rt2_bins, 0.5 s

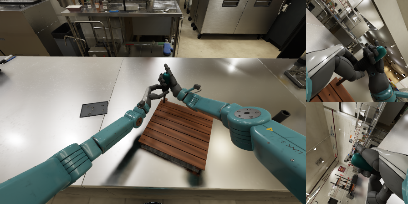R 639 -12 218, -12 91 40, 99 16 -6, 0, tips 66 96 78, 20 30 83, 5 25 68. L 642 -62 141, 33 -94 8, -94 -33 0, 25, tips 15 -26 124, 16 -66 125, 3 -65 125. Base. Head 0 48. Camera 150 0 591, 67 0 -74, 0 -100 0

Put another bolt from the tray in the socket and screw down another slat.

0 128 128 133 128 128 128 255 128 128 128 128 128 128 128 128 128 128 128 133 128 128 128 176 128 159 140 126 105 137 127 115 132 128 128 128 128 128
